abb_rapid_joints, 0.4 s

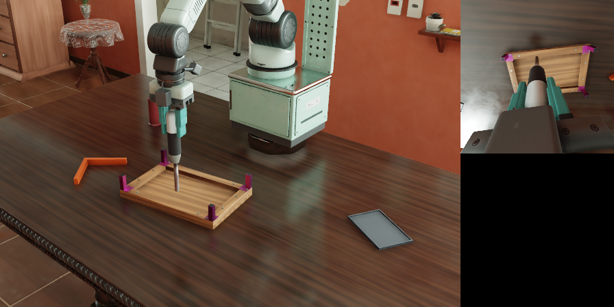R joints -8 38 4 90 -3 52 -1, 522 66 249, -1 -1 -100, 24 -97 0, 33. Camera 1365 983 815, -67 -58 -46, -65 76 0
MoveAbsJ [-7.9,38.3,3.7,90.3,-3.0,52.2,-1.2], vmax, fine, tool0;
g_MoveTo 32.6;

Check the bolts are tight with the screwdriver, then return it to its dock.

MoveAbsJ [2.1,40.0,3.2,89.8,-3.0,50.5,-11.6], vmax, fine, tool0;
g_MoveTo 0.0;
